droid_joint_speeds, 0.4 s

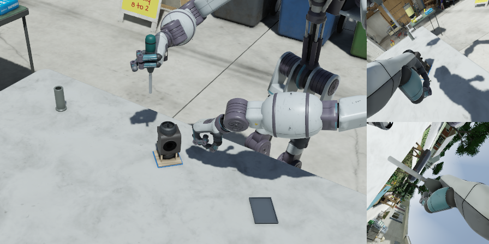R joints 29 43 -32 117 -8 -25 -34, 745 -195 380, 97 -26 1, 26 97 5, 0, tips 48 76 128, 29 48 84, 8 47 83. L joints 66 44 -84 98 84 -43 -27, 595 67 90, -4 -2 -100, -28 96 0, 0, tips 24 -50 133, 28 -66 135, 9 -56 79. Torso joints 565. Base. Camera 1482 913 1112, -54 -59 -60, -76 64 5

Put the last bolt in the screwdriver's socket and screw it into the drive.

[0.02, -0.05, -0.03, -0.02, -0.02, -0.02, -0.02, 1.00, 0.000, 0.000, 0.000, 0.000, 0.000, 0.000, 0.000, 0.000, 0.000, 0.04, 0.12, 0.09, 0.14, -0.33, -0.02, 0.87, 1.00, 0.000, 0.000, 0.000, 0.000, 0.000, 0.000, 0.000, 0.000, 0.000, 0.000, 0.000, 0.000, 0.000]
